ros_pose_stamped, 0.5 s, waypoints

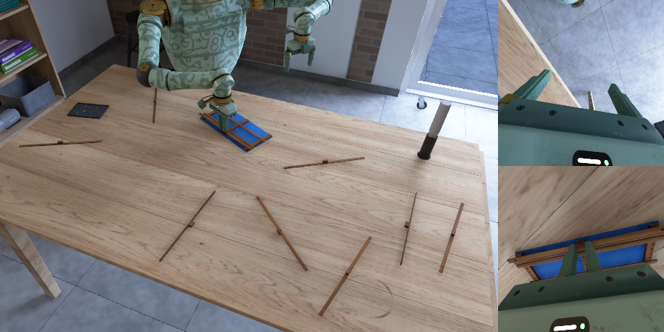R 566 -152 35, -1 -1 -100, -97 -24 1, 17. L 439 280 133, 0 0 -100, 0 100 0, 110. Base. Camera 1677 -642 948, -64 35 -68, 47 88 1
right_pose: {position: {x: 0.5656, y: -0.1521, z: 0.0349}, orientation: {x: 0.788, y: -0.616, z: 0.000, w: 0.005}}
right_gripper: {position: 0.0168}
left_pose: {position: {x: 0.4387, y: 0.2796, z: 0.1326}, orientation: {x: 0.001, y: -1.000, z: -0.001, w: 0.002}}
left_gripper: {position: 0.1100}
base: {forward: 0.0000, left: 0.0000, turn_left: 0.000}

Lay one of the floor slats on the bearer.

right_pose: {position: {x: 0.5657, y: -0.1525, z: 0.0271}, orientation: {x: 0.787, y: -0.617, z: 0.000, w: 0.004}}
right_gripper: {position: 0.0002}
left_pose: {position: {x: 0.4386, y: 0.2795, z: 0.1327}, orientation: {x: 0.001, y: -1.000, z: -0.001, w: 0.002}}
base: {forward: -0.0001, left: -0.0002, turn_left: 0.000}
